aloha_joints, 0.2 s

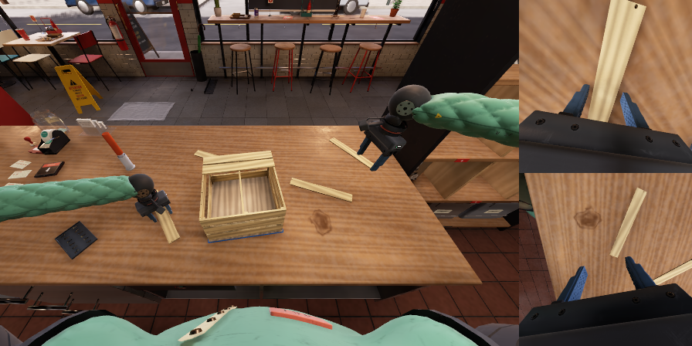R joints 96 75 -101 125 -89 81 -53, 604 -377 1068, 0 8 -100, 97 22 2, 70. L joints 70 74 -105 119 65 -63 89, 543 426 787, 0 1 -100, -60 80 1, 57. Torso joints 763. Base. Head 0 48. Camera 139 0 1520, 66 0 -75, 0 -100 0
[1.213, 1.284, -1.839, 2.082, 1.139, -1.105, 1.560, 0.52, 1.675, 1.301, -1.759, 2.182, -1.552, 1.412, -0.920, 0.63, 0.763, 0.000, 0.000, 0.000, 0.000, 0.838]

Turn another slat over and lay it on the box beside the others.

[1.190, 1.269, -1.846, 2.058, 1.123, -1.074, 1.563, 0.52, 1.640, 1.289, -1.736, 2.177, -1.499, 1.323, -1.016, 0.60, 0.771, 0.000, 0.000, 0.000, 0.000, 0.836]
